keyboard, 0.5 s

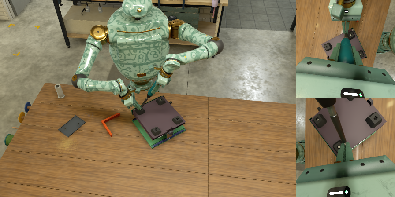R -91 1206 1054, 51 86 4, 9 -1 -100, 3. L 1 1069 1062, -47 88 -5, 12 11 99, 31. Base. Camera 1385, -2 73 68, 100 3 0

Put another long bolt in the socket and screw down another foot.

R> a3 r1 l6 x3 L> x10
